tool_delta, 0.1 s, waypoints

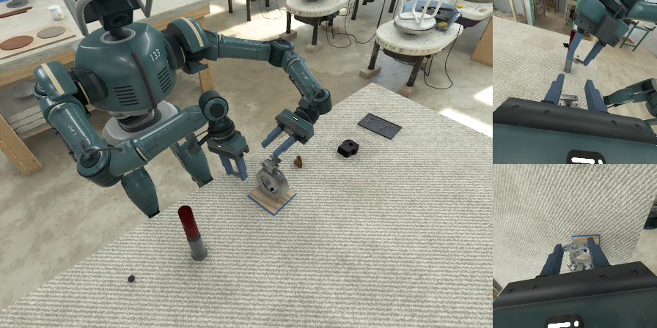R -60 627 560, 19 96 -18, -73 26 63, 47. L 41 607 632, -74 31 -60, -63 0 78, 40. Base. Camera 836, -4 73 69, 100 5 0

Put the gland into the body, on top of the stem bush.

R473490493502501505491 L500500500500500500500 B500500500
